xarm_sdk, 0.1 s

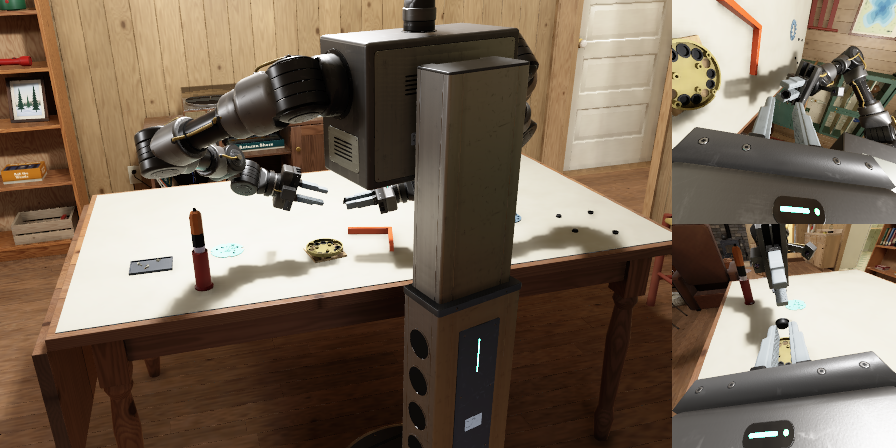R 391 -34 911, 44 87 -20, 89 -41 19, 15. L 422 38 935, -31 -89 -33, -20 -28 94, 26. Base. Camera -957 743 1509, 81 -44 -39, -49 -87 -3
right.set_servo_cartesian([391.0, -34.0, 910.7, 135.8, -73.8, 108.6])
right.set_gripper_position(118)
left.set_servo_cartesian([422.4, 38.0, 934.9, 109.3, -5.6, -21.2])
left.set_gripper_position(202)
base.move(0.0, 0.0, 0.0)

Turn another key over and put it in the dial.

right.set_servo_cartesian([394.2, -16.8, 912.3, 123.9, -71.8, 120.0])
right.set_gripper_position(95)
left.set_servo_cartesian([422.2, 37.6, 934.9, 109.3, -5.6, -21.2])
